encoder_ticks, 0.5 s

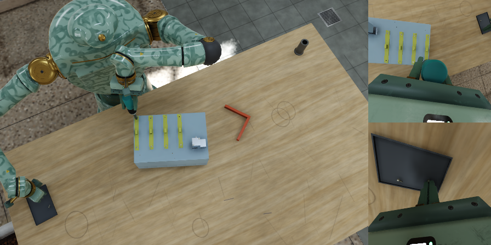R joints 67 78 -63 93 -127 97 43, 472 -502 15, 0 0 -100, -85 -52 0, 2. L joints 130 21 -76 128 130 -107 115, 384 2 298, 41 -23 -88, -50 -86 -1, 33. Torso joints 202. Base. Camera 863 8 1384, -29 13 -95, 43 90 0
2809,2935,1336,3103,603,3149,2534,2,3529,2285,1187,3509,3523,830,3356,33,202,0,0,2048

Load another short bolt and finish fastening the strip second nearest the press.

2826,2957,1364,3170,648,3148,2480,0,3532,2285,1186,3507,3527,829,3356,0,202,0,0,2048
